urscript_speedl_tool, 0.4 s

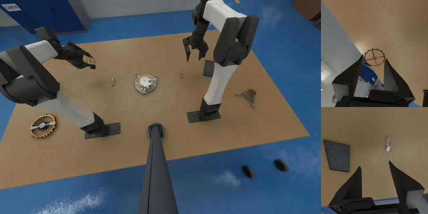R 208 500 534, -3 100 3, -98 -2 -17, 75. L -448 510 528, -1 74 68, -57 55 -61, 58. Camera 621, 0 92 39, 100 0 0

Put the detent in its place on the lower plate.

speedl(in_tool([0.000, 0.000, 0.000, 0.00, 0.00, 0.00]), a=5) # right
rq_move(0) # right
speedl(in_tool([0.081, -0.236, -0.040, 0.81, -0.17, 0.70]), a=5) # left
rq_move(69) # left
